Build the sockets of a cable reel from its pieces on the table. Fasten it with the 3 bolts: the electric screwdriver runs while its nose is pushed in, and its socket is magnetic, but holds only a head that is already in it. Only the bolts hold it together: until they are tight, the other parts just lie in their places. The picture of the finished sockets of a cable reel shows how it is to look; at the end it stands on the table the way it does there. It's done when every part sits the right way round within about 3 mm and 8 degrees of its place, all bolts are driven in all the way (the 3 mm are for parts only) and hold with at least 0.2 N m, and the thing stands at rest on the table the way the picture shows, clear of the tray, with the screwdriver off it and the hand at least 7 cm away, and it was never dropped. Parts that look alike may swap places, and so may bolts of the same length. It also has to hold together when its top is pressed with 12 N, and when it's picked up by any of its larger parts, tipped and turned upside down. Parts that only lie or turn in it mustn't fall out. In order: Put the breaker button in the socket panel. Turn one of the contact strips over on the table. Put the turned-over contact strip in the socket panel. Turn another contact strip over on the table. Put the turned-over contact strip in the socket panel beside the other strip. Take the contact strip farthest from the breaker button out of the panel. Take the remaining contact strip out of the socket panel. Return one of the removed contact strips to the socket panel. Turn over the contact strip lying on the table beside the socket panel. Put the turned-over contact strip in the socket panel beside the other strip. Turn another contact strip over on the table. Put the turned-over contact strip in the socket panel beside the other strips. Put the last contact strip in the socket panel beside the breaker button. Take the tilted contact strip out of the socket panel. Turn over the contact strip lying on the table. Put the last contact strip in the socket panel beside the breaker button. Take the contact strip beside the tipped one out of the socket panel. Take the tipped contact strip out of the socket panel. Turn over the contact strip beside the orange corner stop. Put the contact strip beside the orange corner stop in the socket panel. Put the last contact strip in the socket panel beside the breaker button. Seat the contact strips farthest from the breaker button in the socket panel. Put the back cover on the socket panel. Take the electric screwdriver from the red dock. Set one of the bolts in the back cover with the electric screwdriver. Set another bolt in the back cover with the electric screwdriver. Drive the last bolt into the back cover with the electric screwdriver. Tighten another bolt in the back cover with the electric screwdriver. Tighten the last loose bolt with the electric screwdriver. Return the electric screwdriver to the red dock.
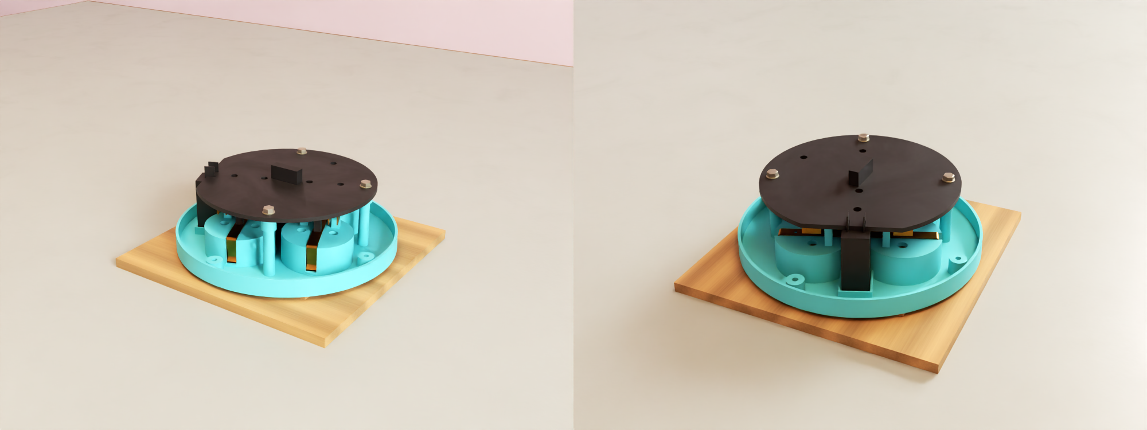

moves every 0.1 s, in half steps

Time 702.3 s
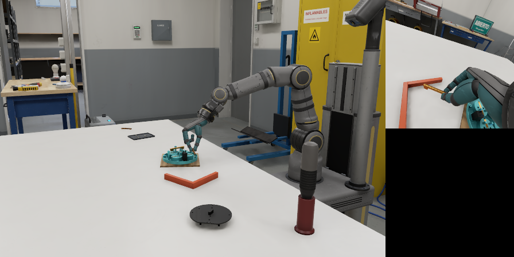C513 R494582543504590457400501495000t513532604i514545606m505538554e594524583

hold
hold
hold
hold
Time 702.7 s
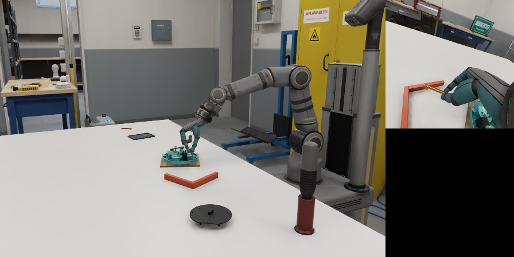C513 R493582541503590457400501495000t513532604i514545606m505538554e592524580

hold
hold
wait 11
R497500510502506499500
R496500521502516499500
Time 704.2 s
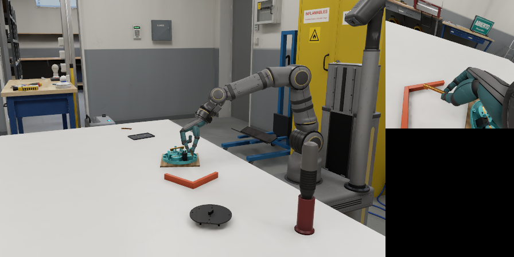C513 R493582541503590457400502495000t513532604i514545606m505538554e593524581

R494498537506530498500
R493498552507542497500t502507498
R493498563509552496500
R488500572512560497500
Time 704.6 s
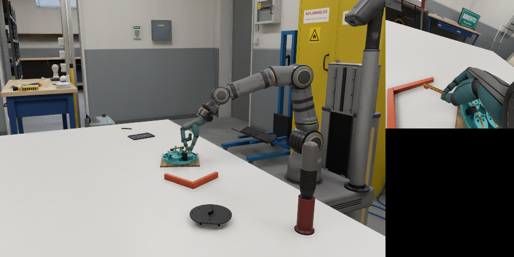C513 R491582549496592460401503516000t514532604i514545606m505538554e595523581

R487500574512562497500
R486500577514564497500
R487500579514564497500t501507498
R487502581514566497500
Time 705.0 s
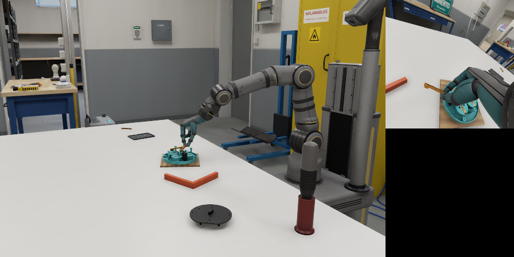C513 R489582562485594470414503550000t514532604i514545606m505538554e596523581

R487502581512566497500
R487502579512566497500
R485502575514564497500
R484504573514564497500t500507498
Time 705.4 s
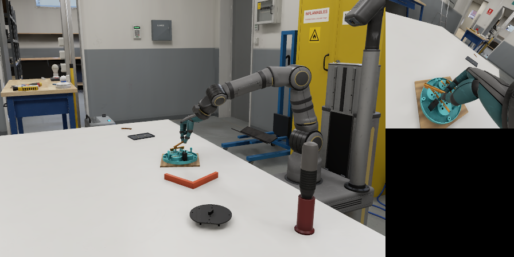C513 R487582575478596483438500578000t514532604i514545606m505538554e591524579

R486510571514558497500
R491518562512552497500
R496522543508538499500
R501524523504524498500
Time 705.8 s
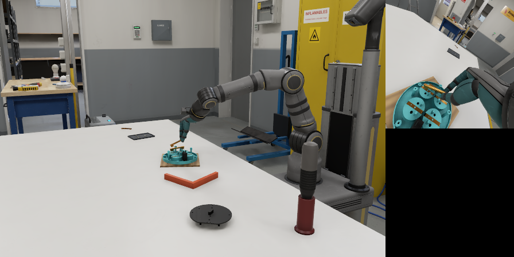C513 R485585587476597496465495593000t513532605i514545606m505538554e584527575

R501518508502512499500
hold
hold
hold
